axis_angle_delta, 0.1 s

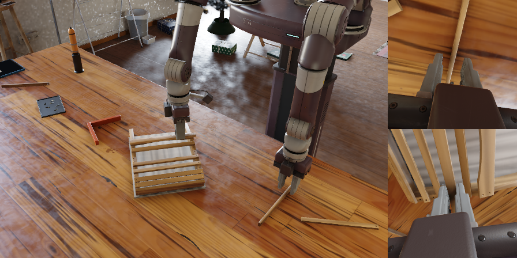R 513 -81 136, -1 0 -100, -61 -79 0, 13. L 394 255 38, 0 0 -100, 5 -100 0, 30. Base. Camera 1187 579 825, -61 -54 -58, -67 74 0

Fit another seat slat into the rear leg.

right position: 0.1 0.5 -3.3; rotation: 0.71 -0.67 0.23 0.6; gripper: 0.0
left position: 0.0 0.0 0.0; rotation: -0.74 -0.53 -0.41 0.1
base: 0.0 0.0 0.0
